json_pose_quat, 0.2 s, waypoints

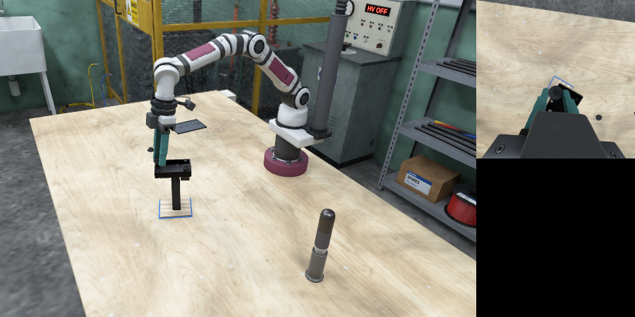R 533 70 206, 14 2 -99, 4 -100 -1, 29. Camera 830 913 728, -48 -72 -50, -85 52 6
{"arm": {"position": [0.533, 0.070, 0.206], "rotation": [0.008, -0.997, -0.018, -0.070], "gripper": 0.029}}

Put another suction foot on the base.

{"arm": {"position": [0.528, 0.057, 0.194], "rotation": [0.005, -0.998, -0.003, -0.058], "gripper": 0.026}}
